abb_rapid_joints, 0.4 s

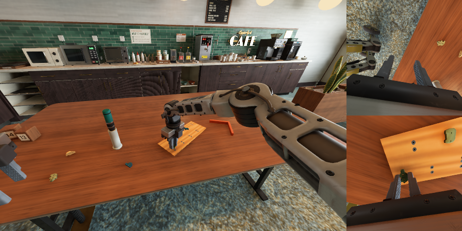R joints 96 10 -126 54 -63 67 1, 570 -112 34, -1 0 -100, 58 -82 0, 19. L joints 96 76 -85 117 -84 99 -38, 368 329 180, 0 0 -100, 98 17 0, 49. Torso joints 338. Base. Head -12 30. Camera 128 -19 475, 84 -18 -51, -21 -98 0
T_ROB_R: MoveAbsJ [95.7,9.8,-125.6,53.9,-63.2,66.9,1.4], vmax, fine, tool0;
T_ROB_R: g_MoveTo 18.6;
T_ROB_L: MoveAbsJ [95.7,75.6,-84.9,117.0,-83.7,98.6,-38.1], vmax, fine, tool0;
T_ROB_L: g_MoveTo 49.0;
Set_torso [338.0];
Set_base [0.0,0.0,0.0];
Set_head [-12.0,30.5];

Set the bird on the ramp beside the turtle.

T_ROB_R: MoveAbsJ [95.3,10.6,-126.0,55.0,-63.7,65.9,1.6], vmax, fine, tool0;
T_ROB_R: g_MoveTo 0.1;
Set_head [-11.9,30.5];
